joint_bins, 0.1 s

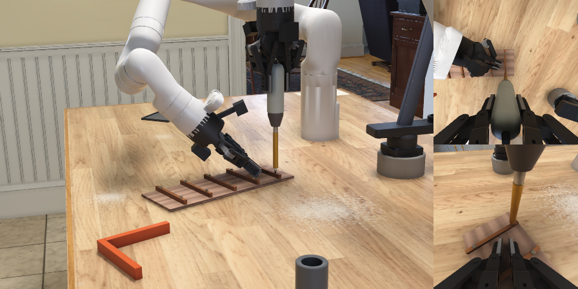R joints 3 69 -43 84 8 72 129, 324 -52 32, -72 13 -68, 17 99 0, 10. L joints 43 22 -22 99 9 61 2, 273 -29 216, 0 0 -100, -94 -35 0, 36. Camera 678 1230 450, -21 -94 -27, -97 22 -3

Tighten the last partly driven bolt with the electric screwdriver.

128 128 128 128 128 128 128 30 128 128 128 128 128 127 128 77
